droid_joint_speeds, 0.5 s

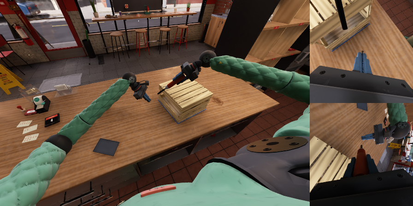R joints 27 80 -28 122 -73 55 -127, 643 -380 1101, 29 64 -71, 30 64 71, 30. L joints 52 13 -60 93 77 -86 114, 693 -202 947, -24 -49 -83, -75 64 -16, 2. Torso joints 763. Base. Head -21 46. Camera 138 -36 1522, 64 -25 -73, -36 -93 0

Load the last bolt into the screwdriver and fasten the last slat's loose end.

[0.00, 0.00, 0.00, 0.00, 0.00, 0.00, 0.01, 0.81, 0.03, -0.13, 0.04, -0.14, 0.01, 0.01, 0.51, 1.00, 0.000, 0.000, 0.000, 0.000, 0.00, 0.00]
